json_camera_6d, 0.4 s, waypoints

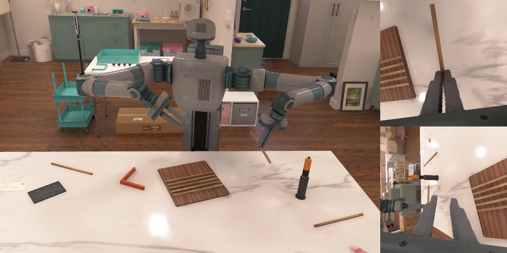R -26 -6 1520, 79 60 11, -58 66 48, 26. L 352 93 1689, -32 81 49, 92 15 36, 6. Base. Camera 1775, 3 -89 -45
{"right": {"position": [-0.026, -0.006, 1.520], "rotation": [-0.212, 0.441, -0.872, -0.577, 0.664, 0.476], "gripper": 0.026}, "left": {"position": [0.352, 0.093, 1.689], "rotation": [-0.217, -0.565, 0.796, 0.920, 0.153, 0.360], "gripper": 0.006}, "base": [0.000, 0.000, 0.000]}

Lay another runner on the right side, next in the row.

{"right": {"position": [-0.026, -0.005, 1.520], "rotation": [-0.212, 0.442, -0.872, -0.576, 0.664, 0.477], "gripper": 0.026}, "left": {"position": [0.207, 0.050, 1.638], "rotation": [-0.007, -0.552, 0.834, 0.892, 0.373, 0.254], "gripper": 0.000}, "base": [0.000, 0.000, 0.000]}
